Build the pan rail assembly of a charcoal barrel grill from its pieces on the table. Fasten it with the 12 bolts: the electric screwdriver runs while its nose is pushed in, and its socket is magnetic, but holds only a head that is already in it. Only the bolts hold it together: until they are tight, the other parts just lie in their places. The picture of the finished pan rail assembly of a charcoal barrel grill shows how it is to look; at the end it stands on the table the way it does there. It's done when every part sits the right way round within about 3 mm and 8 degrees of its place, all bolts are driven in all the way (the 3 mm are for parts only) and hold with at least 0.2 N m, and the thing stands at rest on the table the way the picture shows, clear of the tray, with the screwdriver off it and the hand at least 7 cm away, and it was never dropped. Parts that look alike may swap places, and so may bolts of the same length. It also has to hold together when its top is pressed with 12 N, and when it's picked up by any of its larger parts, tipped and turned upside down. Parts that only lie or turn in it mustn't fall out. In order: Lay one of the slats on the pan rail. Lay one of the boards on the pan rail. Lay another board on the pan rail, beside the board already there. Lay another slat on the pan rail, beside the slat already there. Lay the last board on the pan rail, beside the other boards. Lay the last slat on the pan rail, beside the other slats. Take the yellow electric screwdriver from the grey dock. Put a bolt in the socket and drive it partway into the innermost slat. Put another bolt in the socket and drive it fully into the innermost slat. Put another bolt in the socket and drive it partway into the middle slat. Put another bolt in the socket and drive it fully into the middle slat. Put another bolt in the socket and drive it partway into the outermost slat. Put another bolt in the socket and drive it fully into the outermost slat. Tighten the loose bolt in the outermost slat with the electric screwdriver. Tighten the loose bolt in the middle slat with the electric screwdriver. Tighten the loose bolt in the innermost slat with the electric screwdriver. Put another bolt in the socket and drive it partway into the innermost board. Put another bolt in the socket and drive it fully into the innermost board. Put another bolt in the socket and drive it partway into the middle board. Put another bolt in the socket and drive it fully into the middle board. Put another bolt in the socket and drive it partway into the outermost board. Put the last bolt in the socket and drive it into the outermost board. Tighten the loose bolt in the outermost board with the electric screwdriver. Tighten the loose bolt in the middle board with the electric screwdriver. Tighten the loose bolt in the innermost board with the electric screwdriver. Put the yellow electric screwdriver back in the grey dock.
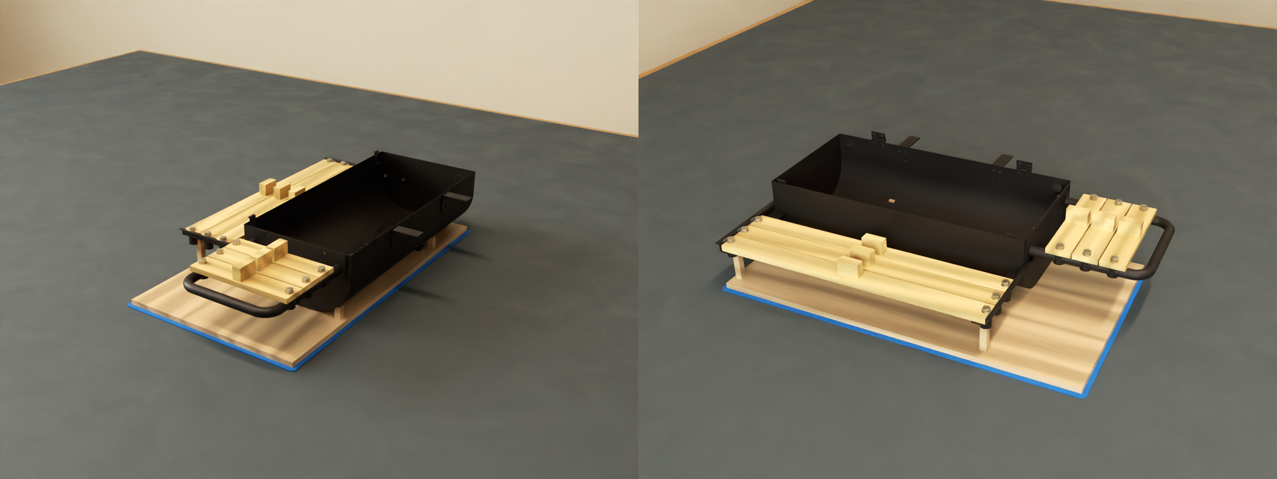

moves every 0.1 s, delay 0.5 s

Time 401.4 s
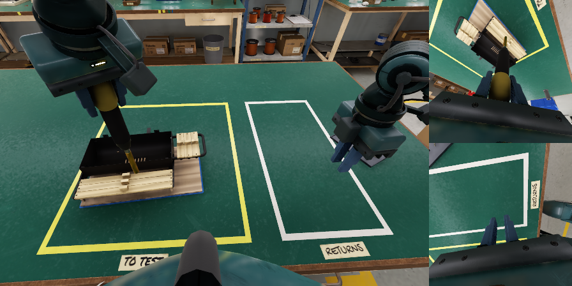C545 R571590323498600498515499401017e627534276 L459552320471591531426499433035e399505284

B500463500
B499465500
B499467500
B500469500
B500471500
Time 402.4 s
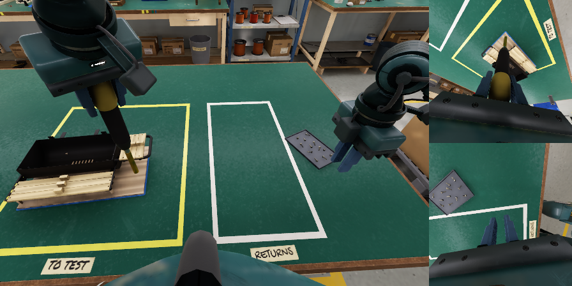C545 R571590323498600499515499401017e627534276 L458552320471591531426499433035e399505284

B500489500
B500492500
B500495500
hold
hold
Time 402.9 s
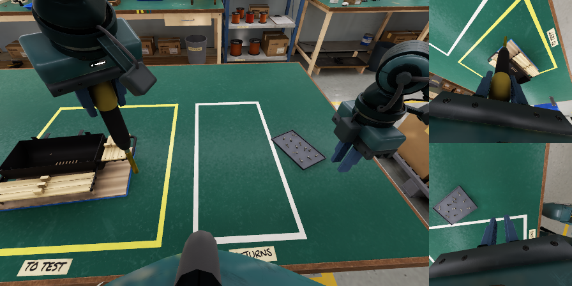C545 R571590323498600498515499401017e628534276 L458552320471591531426499433035e400505284

hold
hold
hold
hold
hold
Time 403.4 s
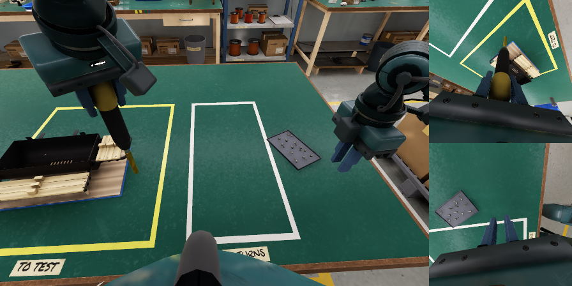C545 R571590323498600498515499401017e629534276 L458552320471591531426499433035e401505284

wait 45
R500500500500500500493
R500501502500498500500 L503499500499504500500
R499502505499494500500 L507499500498509500500
R499504509498489501500 L514499500495518499500
R498505513497483501500 L521500501492527499500
R497506518496478501500 L526500501491534499500
R497507523495474501500 L529500501492537498500
R497508525495471502500 L529500501493539498500e505508508
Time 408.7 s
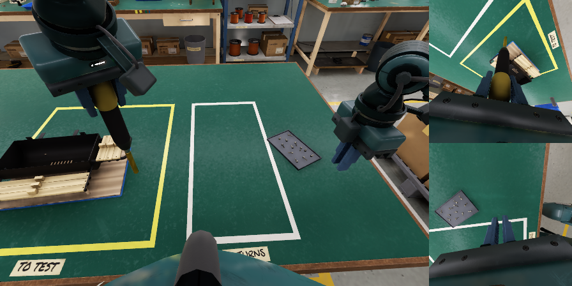C545 R571590323498600498516499401010e629534276 L459552320471591531425499434035e401505284

R497508525496470503500 L529500501494539498500
R497508525496470503500 L529500500496540497500
R496508525496471503500 L528500501497540496500
R496508525495470504500 L527500500499540495500
R497509525495470504500e479502521 L528499500501540495500e505513509
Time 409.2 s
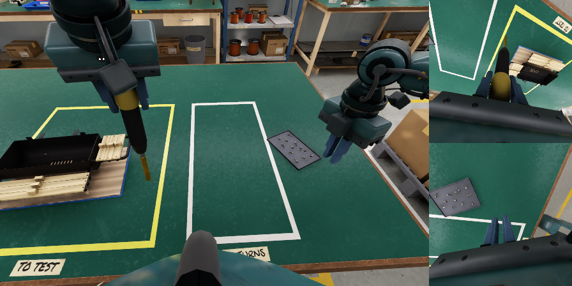C545 R570592332498600492546493412010e624534284 L469552320488595529403495478035e402509288

R497509524496471505500 L529499500504540494500
R497508523496471505500 L529498500505540494500
R497508522496474505500 L528499499506538494500
R497507520496477504500 L526499499506535493500e509513509
R498505515497483503500 L521500499505528494500
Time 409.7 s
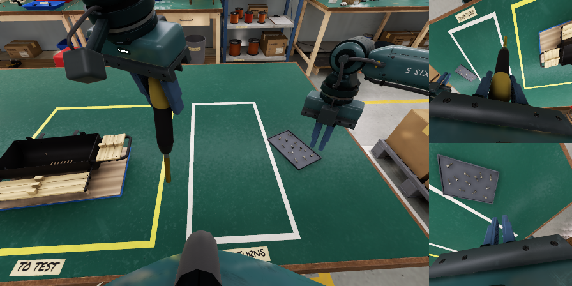C545 R567597345499598482585491448010e615536295 L484552321513597522412501548035e405516293

R499503510499488502500 L513501500503518496500
R499502505500493501500 L507501500502510498500
hold
R500499500500500500500
hold
